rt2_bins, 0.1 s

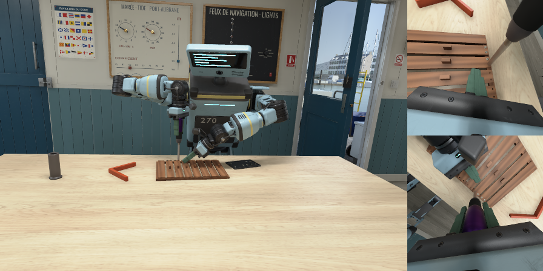R 406 -230 917, 0 -1 -100, 86 -50 1, 34. L 445 -196 789, -13 -73 -67, -98 18 0, 0. Base. Camera 1620 -242 1194, -97 11 -23, 10 99 4

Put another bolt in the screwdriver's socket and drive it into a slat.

0 128 128 126 128 128 128 255 128 128 128 128 128 128 254 128 128 128
